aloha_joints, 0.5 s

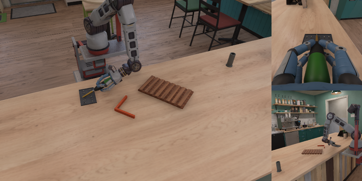R joints -16 47 123 -67 67 -100, 718 -101 61, -4 -89 -45, -100 5 -1, 8, tips 20 -11 145, 18 13 146, -18 13 145, -18 -12 146. Torso joints 355. Base. Camera 1757 -284 928, -70 28 -66, 38 93 0
[-0.281, 0.815, 2.141, -1.165, 1.174, -1.751, 0.06, 0.020, -0.011, 0.145, 0.018, 0.013, 0.146, -0.018, 0.013, 0.145, -0.018, -0.012, 0.146, 0.355, 0.000, 0.000, 0.000]

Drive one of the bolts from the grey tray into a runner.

[-0.266, 0.823, 2.095, -1.117, 1.186, -1.597, 0.00, 0.019, 0.003, 0.139, 0.018, -0.010, 0.135, -0.018, -0.006, 0.136, -0.018, 0.010, 0.135, 0.355, 0.000, 0.000, 0.000]
